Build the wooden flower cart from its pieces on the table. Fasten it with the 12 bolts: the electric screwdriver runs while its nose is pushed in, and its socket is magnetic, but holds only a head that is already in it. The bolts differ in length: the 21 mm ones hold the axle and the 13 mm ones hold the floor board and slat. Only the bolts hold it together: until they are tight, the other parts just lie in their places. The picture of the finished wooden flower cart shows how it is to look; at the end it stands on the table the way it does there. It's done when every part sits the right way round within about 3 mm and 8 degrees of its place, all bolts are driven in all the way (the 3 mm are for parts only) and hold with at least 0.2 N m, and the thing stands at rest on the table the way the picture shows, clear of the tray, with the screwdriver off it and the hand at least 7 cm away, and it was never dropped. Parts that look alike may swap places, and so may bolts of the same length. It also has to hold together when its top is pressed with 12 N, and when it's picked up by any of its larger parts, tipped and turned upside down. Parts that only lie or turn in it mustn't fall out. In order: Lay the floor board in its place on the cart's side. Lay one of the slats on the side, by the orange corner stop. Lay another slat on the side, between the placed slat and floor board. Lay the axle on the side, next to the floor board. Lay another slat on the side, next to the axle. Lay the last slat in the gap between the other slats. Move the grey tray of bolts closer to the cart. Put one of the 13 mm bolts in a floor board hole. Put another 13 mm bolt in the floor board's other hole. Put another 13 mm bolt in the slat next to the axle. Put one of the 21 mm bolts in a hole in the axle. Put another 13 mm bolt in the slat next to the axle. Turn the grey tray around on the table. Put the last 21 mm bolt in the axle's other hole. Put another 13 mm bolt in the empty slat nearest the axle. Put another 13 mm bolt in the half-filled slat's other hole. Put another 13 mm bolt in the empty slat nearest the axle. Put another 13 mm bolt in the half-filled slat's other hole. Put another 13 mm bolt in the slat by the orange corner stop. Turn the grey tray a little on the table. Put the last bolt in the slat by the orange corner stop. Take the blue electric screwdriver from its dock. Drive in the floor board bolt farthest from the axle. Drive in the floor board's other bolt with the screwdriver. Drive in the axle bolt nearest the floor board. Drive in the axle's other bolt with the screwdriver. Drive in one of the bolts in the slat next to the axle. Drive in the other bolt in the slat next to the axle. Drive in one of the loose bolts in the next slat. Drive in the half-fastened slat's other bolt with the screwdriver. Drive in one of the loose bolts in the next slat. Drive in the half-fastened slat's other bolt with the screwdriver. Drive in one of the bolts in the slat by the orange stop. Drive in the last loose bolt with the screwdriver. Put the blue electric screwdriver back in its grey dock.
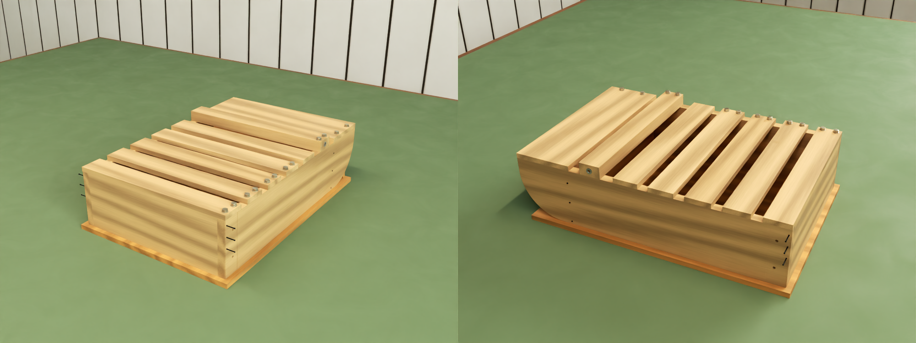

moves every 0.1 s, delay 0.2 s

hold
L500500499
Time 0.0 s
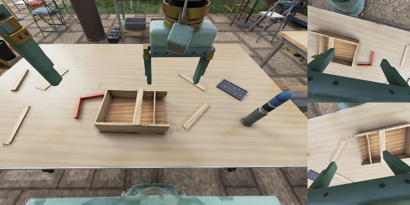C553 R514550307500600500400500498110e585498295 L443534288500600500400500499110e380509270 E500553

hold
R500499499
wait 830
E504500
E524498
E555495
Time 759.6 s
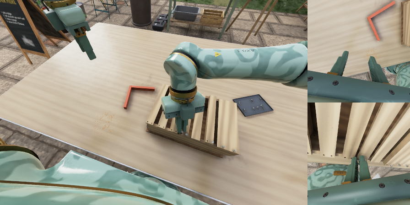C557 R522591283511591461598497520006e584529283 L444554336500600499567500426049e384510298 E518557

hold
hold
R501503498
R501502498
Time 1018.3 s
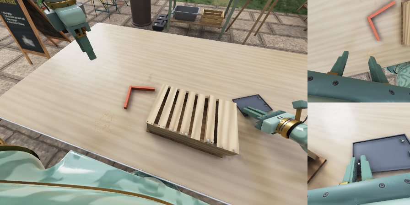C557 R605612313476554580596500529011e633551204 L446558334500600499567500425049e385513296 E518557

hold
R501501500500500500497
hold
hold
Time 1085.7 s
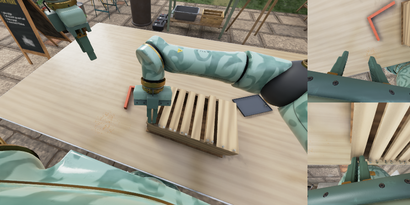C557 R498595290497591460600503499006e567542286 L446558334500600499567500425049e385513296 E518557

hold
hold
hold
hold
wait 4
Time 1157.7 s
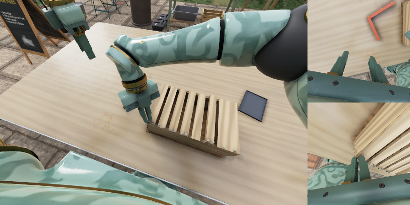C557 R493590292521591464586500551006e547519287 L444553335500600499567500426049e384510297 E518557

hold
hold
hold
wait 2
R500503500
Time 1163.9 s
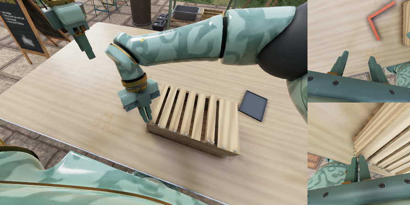C557 R493589292521591465586500552006e547518287 L444553335500600499567500426049e384509297 E518557

R500501499
R501501499
hold
R501501498
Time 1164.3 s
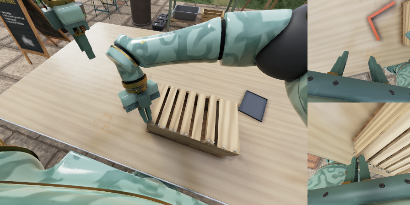C557 R493590292521591465586500552006e547518287 L444553335500600499567500426049e384509297 E518557

hold
R501499499
hold
R500499500
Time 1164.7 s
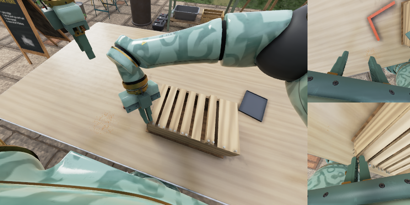C557 R494590292521591465586500552006e548519287 L444553335500600499567500426049e384509297 E518557

R500500501
R499500501
R499501500
R500501499
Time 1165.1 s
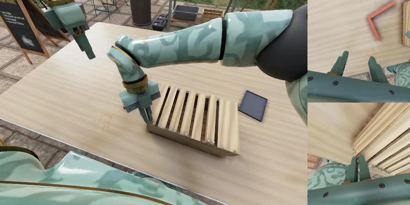C557 R494590292521591465586500552006e547519287 L444553335500600499567500426049e384509297 E518557

R501501499
hold
R500500499
hold
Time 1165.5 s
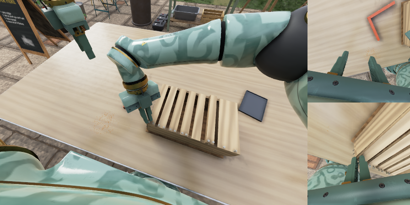C557 R494591292521591465586500552006e548519287 L444553335500600499567500426049e384509297 E518557

hold
hold
hold
hold
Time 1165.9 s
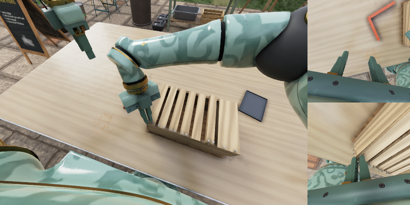C557 R494591292521591465586500552006e548519287 L444553335500600499567500426049e384509297 E518557

hold
hold
hold
hold
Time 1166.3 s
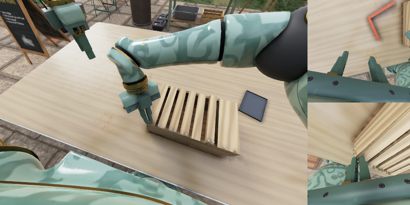C557 R494591292521591465586500552006e548519287 L444553335500600499567500426049e384509297 E518557

hold
hold
hold
hold
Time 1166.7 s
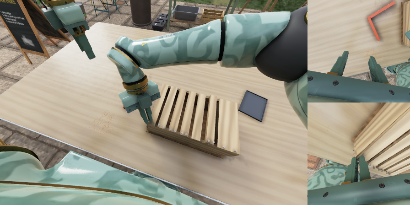C557 R494591292521591465586500552006e548519287 L444553335500600499567500426049e384509297 E518557

hold
hold
hold
hold
hold
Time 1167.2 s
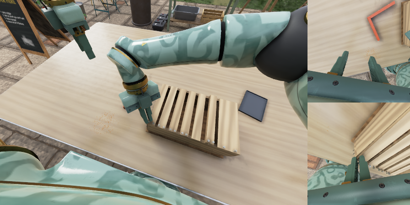C557 R494591292521591465586500552006e548519287 L444553335500600499567500426049e384509297 E518557

hold
hold
hold
hold
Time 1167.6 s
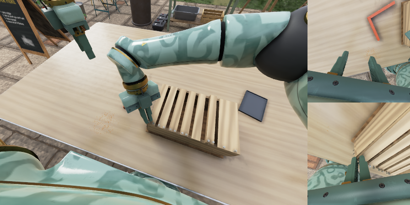C557 R494591292521591465586500552006e548519287 L444553335500600499567500426049e384509297 E518557

hold
hold
hold
hold
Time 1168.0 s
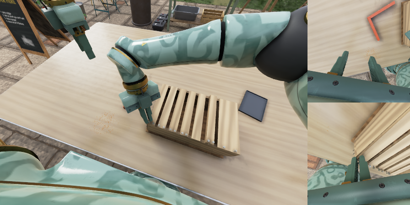C557 R494591292521591465586500552006e548519287 L444553335500600499567500426049e384509297 E518557

hold
hold
R499499500
hold
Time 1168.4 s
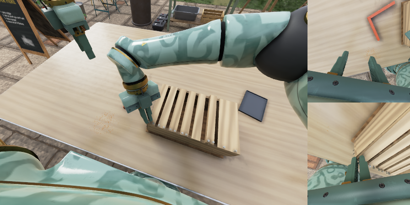C557 R494591292521591465586500552006e548519287 L444553335500600499567500426049e384509297 E518557

hold
R500500499
hold
hold
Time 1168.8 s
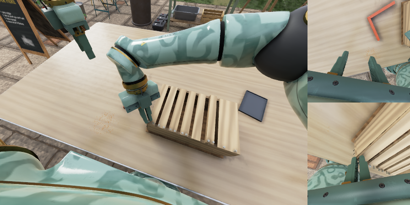C557 R493591292521591465586500552006e547519287 L444553335500600499567500426049e384509297 E518557

hold
hold
hold
hold
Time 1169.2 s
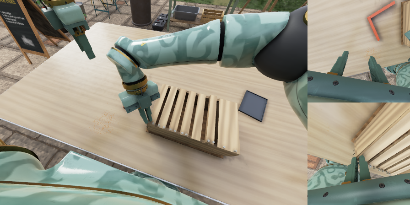C557 R493591292521591465586500552006e547519287 L444553335500600499567500426049e384509297 E518557

hold
hold
hold
hold
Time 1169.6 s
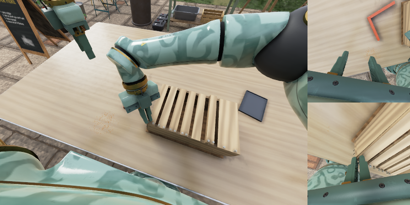C557 R493591292521591465586500552006e547519287 L444553335500600499567500426049e384509297 E518557

hold
hold
hold
hold
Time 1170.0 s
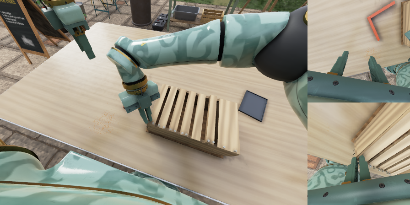C557 R493591292521591465586500552006e547519287 L444553335500600499567500426049e384509297 E518557

hold
hold
hold
hold
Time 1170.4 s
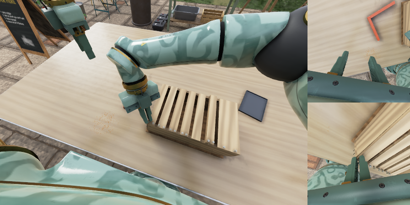C557 R493591292521591465586500552006e547519287 L444553335500600499567500426049e384509297 E518557

hold
hold
hold
hold
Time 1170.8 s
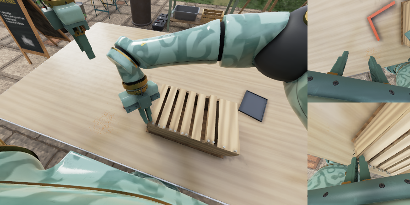C557 R493591292521591465586500552006e547519287 L444553335500600499567500426049e384509297 E518557

hold
hold
hold
hold
